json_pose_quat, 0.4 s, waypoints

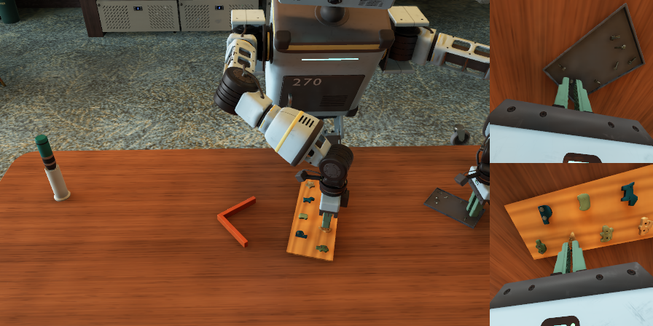R 559 -41 44, 0 0 -100, -97 26 0, 6. L 501 398 20, 0 1 -100, -100 5 0, 12. Base. Camera 1353 -278 893, -78 1 -63, 2 100 0
{"right": {"position": [0.559, -0.041, 0.044], "rotation": [0.001, -0.610, 0.792, -0.001], "gripper": 0.006}, "left": {"position": [0.501, 0.398, 0.020], "rotation": [0.002, -0.688, 0.726, 0.002], "gripper": 0.012}, "base": [0.000, 0.000, 0.000]}

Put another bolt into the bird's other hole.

{"right": {"position": [0.558, -0.040, 0.034], "rotation": [0.002, -0.610, 0.793, -0.001], "gripper": 0.000}, "left": {"position": [0.500, 0.397, 0.014], "rotation": [0.001, -0.686, 0.727, 0.001]}}
